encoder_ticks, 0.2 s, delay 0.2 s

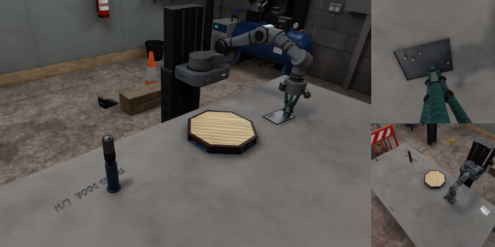R joints -69 73 56 58 -22 79 130, 596 113 20, -2 0 -100, -41 91 1, 9. Torso joints 630. Base. Camera 1182 -1118 715, -63 58 -52, 66 75 4
1262,2879,2687,2705,1795,2945,3525,9,630,0,0,2048

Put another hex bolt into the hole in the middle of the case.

1264,2877,2685,2703,1794,2945,3525,9,630,0,0,2048
